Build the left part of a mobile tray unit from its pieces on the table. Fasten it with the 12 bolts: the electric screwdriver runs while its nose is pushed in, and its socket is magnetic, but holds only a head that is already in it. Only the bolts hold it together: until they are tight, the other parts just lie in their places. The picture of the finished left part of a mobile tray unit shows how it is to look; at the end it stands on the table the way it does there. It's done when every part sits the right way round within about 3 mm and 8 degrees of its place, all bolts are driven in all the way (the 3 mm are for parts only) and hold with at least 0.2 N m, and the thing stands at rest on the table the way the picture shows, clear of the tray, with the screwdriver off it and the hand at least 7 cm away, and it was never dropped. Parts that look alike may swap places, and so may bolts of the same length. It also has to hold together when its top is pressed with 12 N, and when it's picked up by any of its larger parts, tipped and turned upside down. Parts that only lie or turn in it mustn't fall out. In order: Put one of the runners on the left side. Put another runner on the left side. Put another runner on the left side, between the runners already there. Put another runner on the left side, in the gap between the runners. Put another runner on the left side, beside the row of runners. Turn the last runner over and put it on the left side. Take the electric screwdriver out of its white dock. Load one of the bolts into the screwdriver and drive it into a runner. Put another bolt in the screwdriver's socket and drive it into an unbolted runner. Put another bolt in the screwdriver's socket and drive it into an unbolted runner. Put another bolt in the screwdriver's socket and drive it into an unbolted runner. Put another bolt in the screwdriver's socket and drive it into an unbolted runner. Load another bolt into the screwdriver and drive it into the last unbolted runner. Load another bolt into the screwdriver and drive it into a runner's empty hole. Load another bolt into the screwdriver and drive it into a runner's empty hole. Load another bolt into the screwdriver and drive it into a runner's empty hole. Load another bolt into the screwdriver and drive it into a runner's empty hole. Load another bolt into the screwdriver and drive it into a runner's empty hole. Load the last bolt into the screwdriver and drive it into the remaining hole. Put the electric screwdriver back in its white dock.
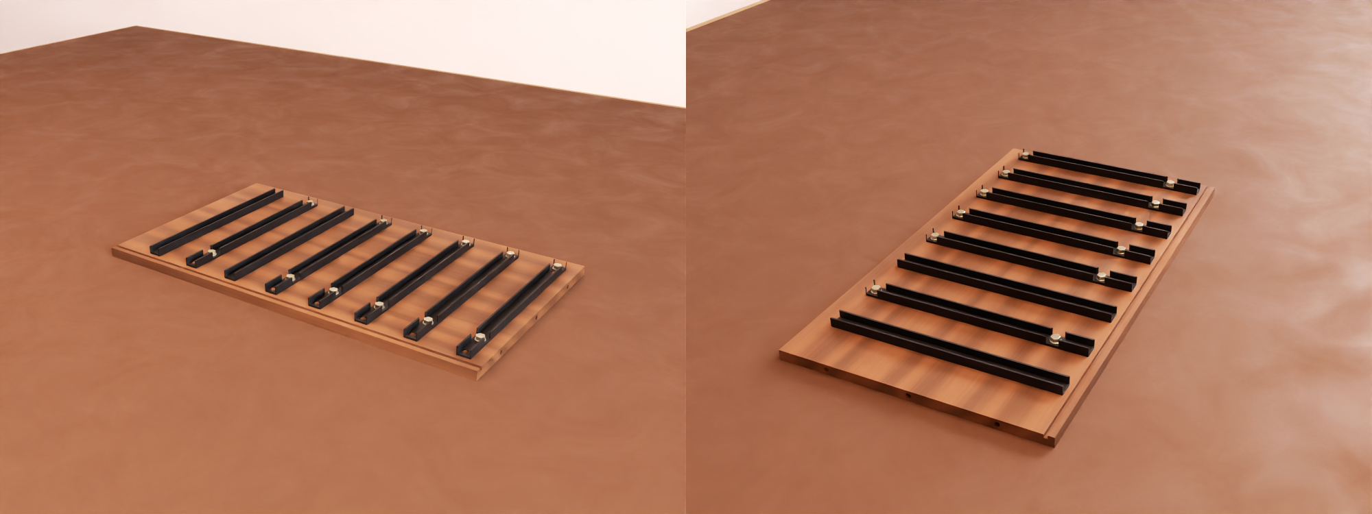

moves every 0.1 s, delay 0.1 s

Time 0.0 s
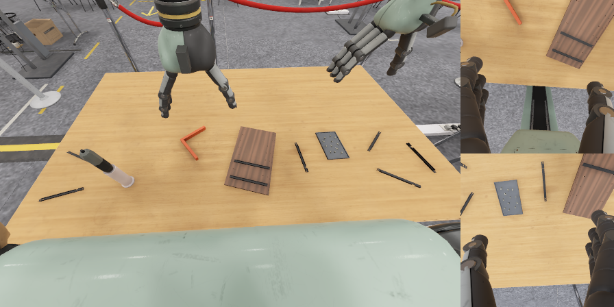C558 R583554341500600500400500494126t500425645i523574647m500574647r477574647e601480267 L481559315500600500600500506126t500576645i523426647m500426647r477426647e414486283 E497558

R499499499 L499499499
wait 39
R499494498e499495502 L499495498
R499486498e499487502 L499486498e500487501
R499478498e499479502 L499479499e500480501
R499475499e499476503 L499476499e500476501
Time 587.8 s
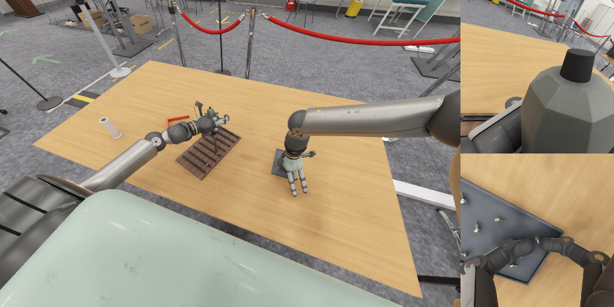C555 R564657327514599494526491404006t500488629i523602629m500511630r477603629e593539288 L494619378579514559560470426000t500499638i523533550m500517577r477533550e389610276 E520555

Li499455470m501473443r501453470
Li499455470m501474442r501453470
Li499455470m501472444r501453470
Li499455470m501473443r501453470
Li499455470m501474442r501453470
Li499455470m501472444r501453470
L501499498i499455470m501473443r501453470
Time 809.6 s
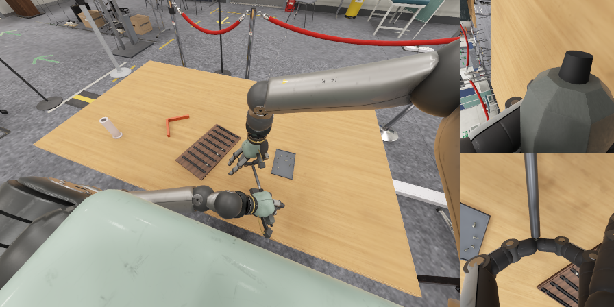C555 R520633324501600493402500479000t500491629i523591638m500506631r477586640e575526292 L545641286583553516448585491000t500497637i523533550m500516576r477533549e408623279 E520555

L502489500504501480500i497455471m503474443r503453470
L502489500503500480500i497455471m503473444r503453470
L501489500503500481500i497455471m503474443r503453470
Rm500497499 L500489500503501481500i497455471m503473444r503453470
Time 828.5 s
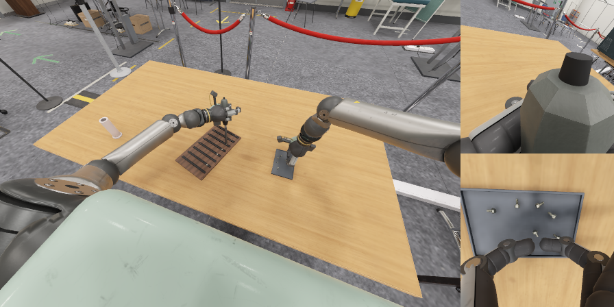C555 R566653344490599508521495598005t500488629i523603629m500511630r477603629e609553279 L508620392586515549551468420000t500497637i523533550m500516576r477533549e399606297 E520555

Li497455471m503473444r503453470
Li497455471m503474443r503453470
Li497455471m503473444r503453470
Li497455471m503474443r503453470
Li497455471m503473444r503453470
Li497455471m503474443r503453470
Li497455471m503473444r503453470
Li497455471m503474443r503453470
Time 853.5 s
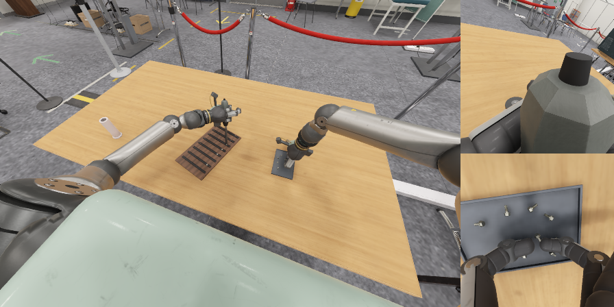C555 R566657344492599513536491593006t500488629i523603629m500511630r477603629e610557278 L508621393586516549551468420000t500497637i523533550m500516576r477533549e399607297 E520555

L500497496503501500500i497455471m503473444r503453470
L502492488509501501500i497455471m503474443r503453470
L503489481514500502500i497455471m503473444r503453470
L503489477516500502500i497455471m503474443r503453470
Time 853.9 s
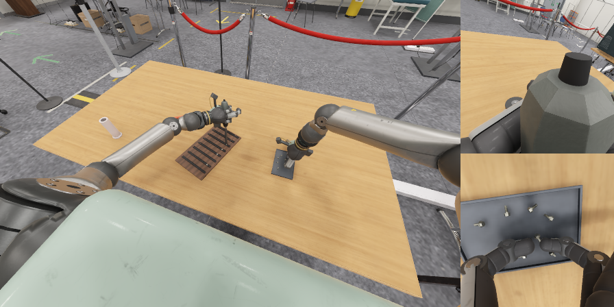C555 R566657344492599513536491593005t500488629i523603629m500511630r477603629e610557278 L508620390586512549551475417000t500497637i523533550m500516576r477533549e398607295 E520555

L503490476516500502500i497455471m503473444r503453470
L503492476516500502500i497455471m503474443r503453470
L503494479514500502500i497455471m503473444r503453470
L502497488507500501500i497455471m503474443r503453470
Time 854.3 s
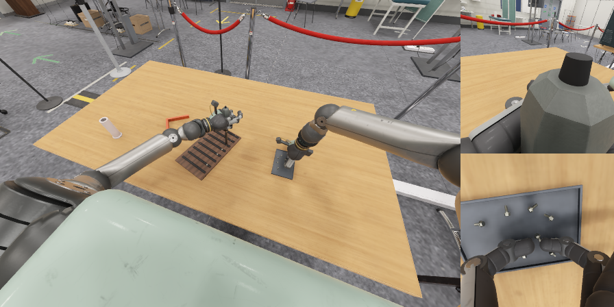C555 R566657344492599513536491593005t500488629i523603629m500511630r477603629e610557278 L509616380586503551551497414000t500497637i523533550m500516576r477533549e394609288 E520555

Li497455471m503473444r503453470
Li497455471m503474443r503453470
Li497455471m503473444r503453470
Li497455471m503474443r503453470
Li497455471m503473444r503453470
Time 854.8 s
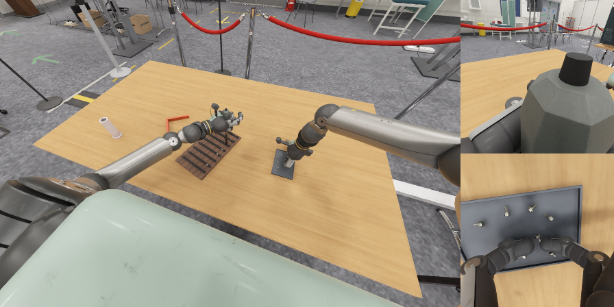C555 R566657344492599513536491593005t500488629i523603629m500510630r477603629e610557278 L510616378586501551551500414000t500497637i523533550m500516576r477533549e394609287 E520555

Li497455471m503474443r503453470
Li497455471m503473444r503453470
L500500498i497455471m503474443r503453470
L499501498i497455471m503473444r503453470
L499503499i497455471m503474443r503453470
L500506499i497455471m503473444r503453470
L500509498i497455471m503474443r503453470
L500510498i497455471m503473444r503453470
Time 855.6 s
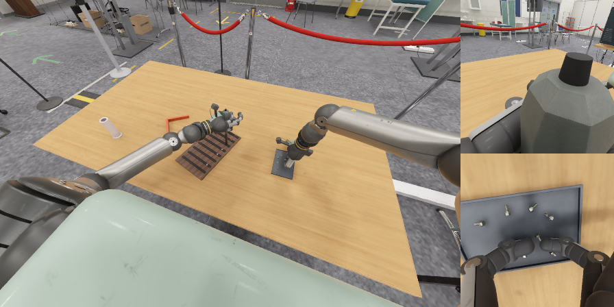C555 R566657345492599513536491593005t500488629i523603629m500511630r477603629e610557278 L509617379586501551551500414000t500497637i523533550m500516576r477533549e394610287 E520555

L500511498i497455471m503474443r503453470
L499512498i497455471m503473444r503453470
L499513498i497455471m503474443r503453470
Li497455471m503473444r503453470
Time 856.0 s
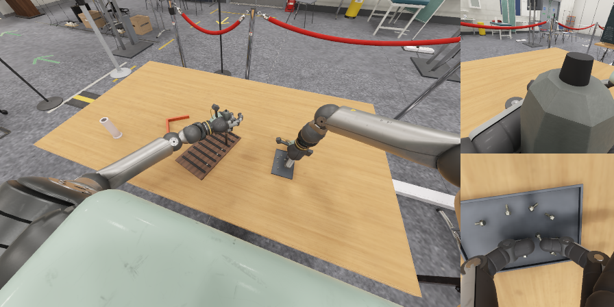C555 R566657345492599513536491593005t500488629i523603629m500510630r477603629e609558279 L510618379586502551551501414000t500497637i523533550m500516576r477533549e394610288 E520555

Li497455471m503474443r503453470
Li497455471m503473444r503453470
Li497455471m503474443r503453470
Li497455471m503473444r503453470
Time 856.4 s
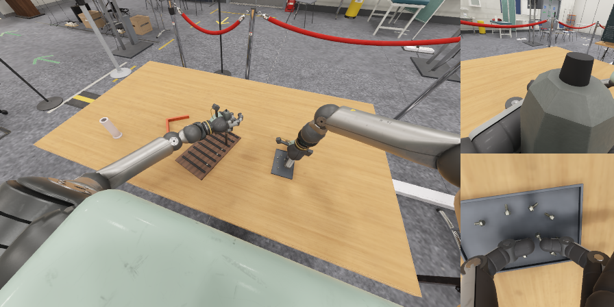C555 R566657345492599513536491593005t500488629i523603629m500511630r477603629e609558279 L510618379586503551551500414000t500497637i523533550m500516576r477533549e394610288 E520555

Li497455471m503474443r503453470
Li497455471m503473444r503453470
Li497455471m503474443r503453470
Li497455471m503473444r503453470
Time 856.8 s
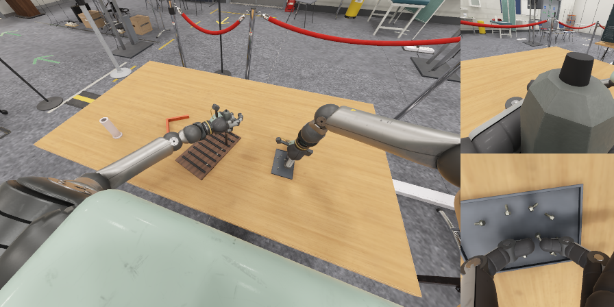C555 R566657345492599513536491593005t500488629i523603629m500510630r477603629e609558279 L510618379586503551551500414000t500497637i523533550m500516576r477533549e394610288 E520555

Li497455471m503474443r503453470
Li497455471m503473444r503453470
Li497455471m503474443r503453470
Li497455471m503473444r503453470
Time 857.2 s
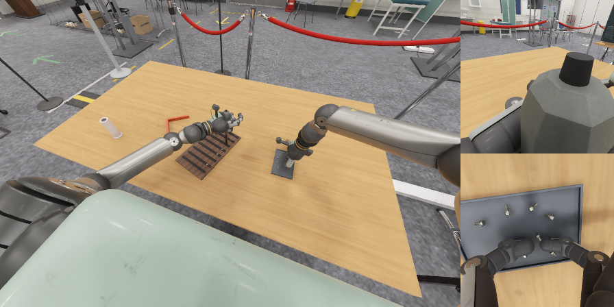C555 R566657345492599513536491593005t500488629i523603629m500510630r477603629e609558279 L510618379586502551551500414000t500497637i523533550m500516576r477533549e394610288 E520555

Li497455471m503474443r503453470
Li497455471m503473444r503453470
Li497455471m503474443r503453470
Li497455471m503473444r503453470
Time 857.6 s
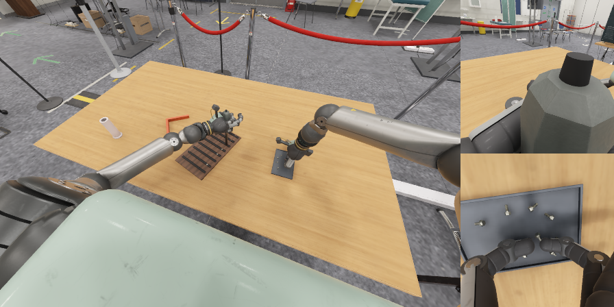C555 R566657345492599513536491593005t500488629i523603629m500511630r477603629e609558279 L510618379586502551551500414000t500497637i523533550m500516576r477533549e394610287 E520555

Li497455471m503474443r503453470
Li497455471m503473444r503453470
Li497455471m503474443r503453470
Li497455471m503473444r503453470
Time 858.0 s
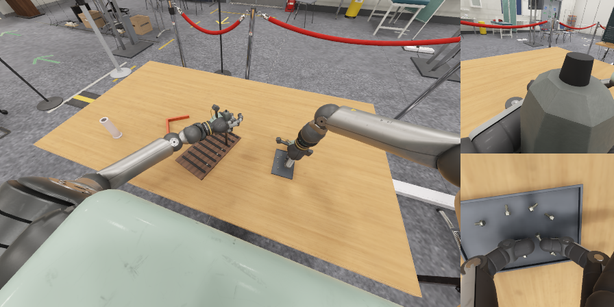C555 R566657345492599513536491593005t500488629i523603629m500511630r477603629e609558279 L510618379585502552552500415000t500497637i523533550m500516576r477533549e394610287 E520555

Li497455471m503474443r503453470
Li497455471m503473444r503453470
Li497455471m503474443r503453470
Li497455471m503473444r503453470
Li497455471m503474443r503453470
Li497455471m503473444r503453470
Li497455471m503474443r503453470
Li497455471m503473444r503453470
Li497455471m503474443r503453470
Li497455471m503473444r503453470
Li497455471m503474443r503453470
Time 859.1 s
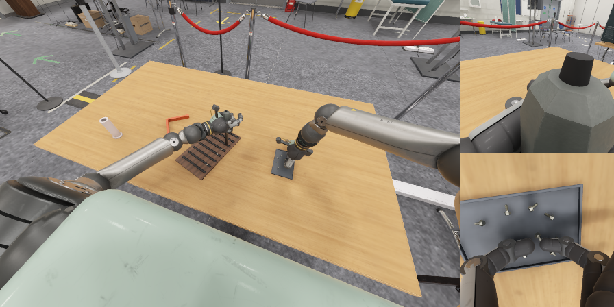C555 R566657345492599513536491593005t500488629i523603629m500511630r477603629e609558279 L510618379586502551551500414000t500497637i523533550m500516576r477533549e394610287 E520555

Li497455471m503473444r503453470
Li497455471m503474443r503453470
Li497455471m503473444r503453470
Li497455471m503474443r503453470
Li497455471m503473444r503453470
Li497455471m503474443r503453470
Li497455471m503473444r503453470
Li497455471m503474443r503453470
Li497455471m503473444r503453470
R500500499t500503500m500497500 L498507498500500498500i497455471m503474443r503453470
R500501500t500505500m500495500 L497502499i497455471m503473444r503453470
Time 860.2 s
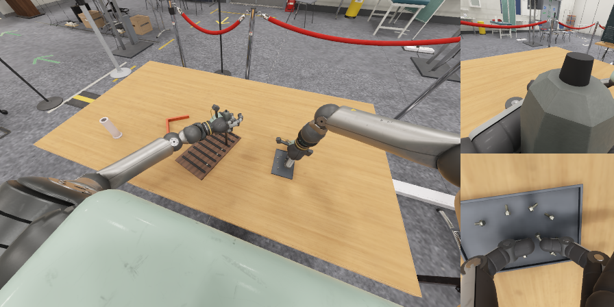C555 R566657345492599513536491593005t500488629i523603629m500511630r477603629e609558279 L510618379586502551551500414000t500497637i523533550m500516576r477533549e394610287 E520555

R500502500 L494498501498500496500i497455471m503474443r503453470
Rt500504500m500496500 L490498506494500492500i497455471m503473444r503453470
Rt500500499i500499501m500498499r500499501 L486501510491500489500i497455471m503474443r503453470e502502499
Rt500501499i500495504m500495497r500495504 L483503513489500487500i497455471m503473444r503453470
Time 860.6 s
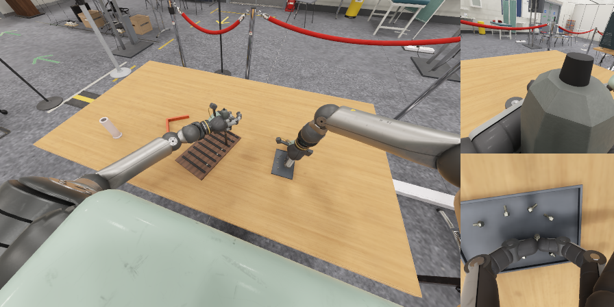C555 R566658345492599513536491593000t500492629i523603629m500507631r477603629e609558279 L507617381586499552551494415000t500497637i523533550m500516576r477533549e394610286 E520555

Ri500494505r500494505 L481504516488500486500i497455471m503474443r503453470
Rt500502499i500494505m500495497r500494505 L482505516487500486500i497455471m503473444r503453470
R500498498i500494505r500494505 L482506515487500486500i497455471m503474443r503453470
R500491499i500494505r500494505 L483508513488500487500i497455471m503473444r503453470
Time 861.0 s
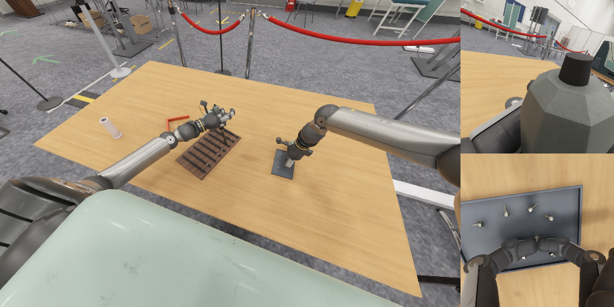C555 R566658345492599513536491593000t500492628i523598633m500506630r477597634e609558279 L500618388585492553548469418000t500497637i523533550m500516576r477533549e396612286 E520555

R501485500i500493505r500493505 L485508511490500488500i497455471m503474443r503453470
R501483499i500495503r500495503 L489506508492500490500i497455471m503473444r503453470
R501487498i500498501r500498501 L492504504494500493500i497455471m503474443r503453470
R500492499i500497502r500497501 L495501502496500495500i497455471m503473444r503453470e509508498
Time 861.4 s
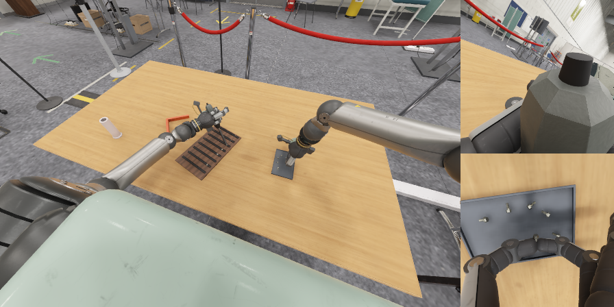C555 R566653344492599513537491593000t500492628i523590639m500506630r477590639e611555278 L494620393583485554541450424000t500497637i523533550m500516576r477533549e399615285 E520555

Ri500496503r500496502 L498497501497500497500i497455471m503474443r503453470
Ri500496502r500495503 L499495500i497455471m503473444r503453470e507505499
Ri500499500r500495503 L500494500i497455471m503474443r503453470
L500496499i497455471m503473444r503453470
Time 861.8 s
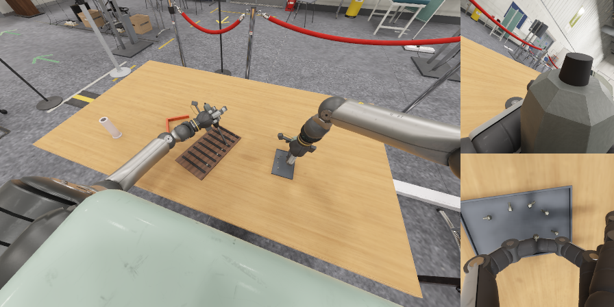C555 R566651344492599513536491593000t500492628i523586642m500506630r477586641e611554277 L492620394582483555538444426000t500497637i523533550m500516576r477533549e402617283 E520555

Ri500498501r500498501 Li497455471m503474443r503453470
Ri500496502 Li497455471m503473444r503453470
Li497455471m503474443r503453470
Li497455471m503473444r503453470
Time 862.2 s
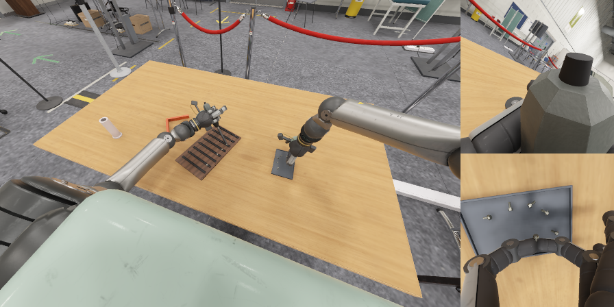C555 R566651344492599513536491593000t500492628i523583643m500506630r477582643e611554277 L492619394582483555538444426000t500497637i523533550m500516576r477533549e402617283 E520555

Li497455471m503474443r503453470
Li497455471m503473444r503453470
Li497455471m503474443r503453470
Li497455471m503473444r503453470
Li497455471m503474443r503453470
Li497455471m503473444r503453470
Li497455471m503474443r503453470
Li497455471m503473444r503453470
Li497455471m503474443r503453470
Li497455471m503473444r503453470
Li497455471m503474443r503453470
Li497455471m503473444r503453470
Li497455471m503474443r503453470
Li497455471m503473444r503453470
Rm500496498 Li497455471m503474443r503453470
Li497455471m503473444r503453470
Li497455471m503474443r503453470
Li497455471m503473444r503453470
Rt500503498 Li497455471m503474443r503453470
Li497455471m503473444r503453470
Li497455471m503474443r503453470
Li497455471m503473444r503453470
Li497455471m503474443r503453470
Li497455471m503473444r503453470
Li497455471m503474443r503453470
Li497455471m503473444r503453470
Li497455471m503474443r503453470
Li497455471m503473444r503453470
Li497455471m503474443r503453470
Li497455471m503473444r503453470
Li497455471m503474443r503453470
Li497455471m503473444r503453470
Li497455471m503474443r503453470
Li497455471m503473444r503453470
Li497455471m503474443r503453470
Li497455471m503473444r503453470
Li497455471m503474443r503453470
Li497455471m503473444r503453470
Li497455471m503474443r503453470
Lt500486494i497455471m503473444r503453470
Li497455471m503474443r503453470
Li497455471m503473444r503453470
Li497455471m503474443r503453470
Li497455471m503473444r503453470
Li497455471m503474443r503453470
Li497455471m503473444r503453470
Lt500485492i497455471m503474443r503453470
Li497455471m503473444r503453470
Li497455471m503474443r503453470
Li497455471m503473444r503453470
Li497455471m503474443r503453470
Li497455471m503473444r503453470
Li497455471m503474443r503453470
Lt500485492i497455471m503473444r503453470
Li497455471m503474443r503453470
Li497455471m503473444r503453470
Li497455471m503474443r503453470
Li497455471m503473444r503453470
Li497455471m503474443r503453470
Li497455471m503473444r503453470
Li497455471m503474443r503453470
Li497455471m503473444r503453470
Li497455471m503474443r503453470
Lt500486493i497455471m503473444r503453470
Li497455471m503474443r503453470
Li497455471m503473444r503453470
L501495498i497455471m503474443r503453470
L502489496501500501500i497455471m503473444r503453470
L505481487506500503500i497455471m503474443r503453470
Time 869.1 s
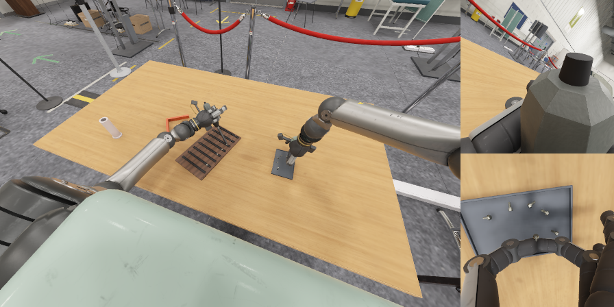C555 R566651344492599513536491593000t500492629i523582643m500506630r477582643e611554277 L492618394582483555538444426000t500496637i523533550m500516576r477533549e402617283 E520555

L511473475511500506500i497455471m503473444r503453470
L519466460518501509500i497455471m503474443r503453470
L527462446524501511500i497455471m503473444r503453470
L532467436527501513500i497455471m503474443r503453470
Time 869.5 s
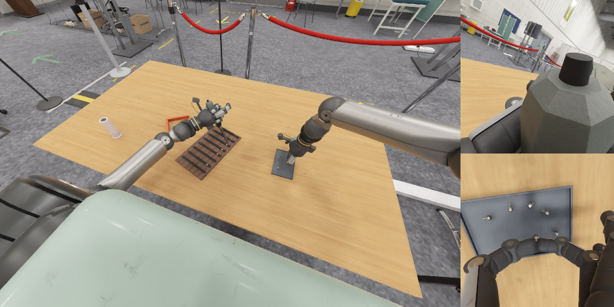C555 R566651344492599513536491593000t500492629i523582643m500506630r477582643e611554277 L498606381584480550542465416000t500496637i523533550m500516576r477533549e397616279 E520555

L535473431530501514500i497455471m503473444r503453470
R499498499500497500500 L535482431530501514500i497455471m503474443r503453470e490495490
R495497498500493500500 L536489430531502514500i497455471m503473444r503453470
R490493497499488500500 L534497432530502514500t500486494i497455471m503474443r503453470
